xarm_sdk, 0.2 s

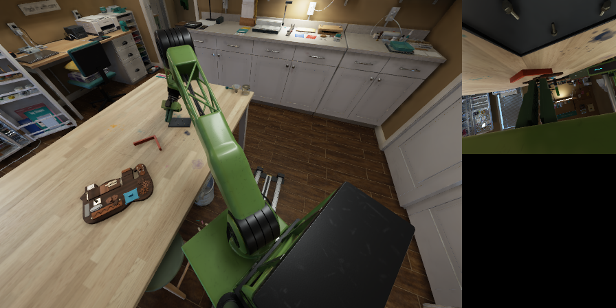R 862 -51 55, -50 68 -54, -81 -59 0, 6. Base. Camera -2 145 710, 48 -41 -78, -65 -76 0
arm.set_servo_cartesian([861.7, -50.7, 55.3, 179.5, 57.7, -54.0])
arm.set_gripper_position(48)
base.move(0.0, 0.0, 0.0)

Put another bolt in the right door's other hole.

arm.set_servo_cartesian([852.1, -21.5, 57.1, 179.7, 49.4, -59.4])
arm.set_gripper_position(0)
base.move(-0.1, 0.1, 0.0)
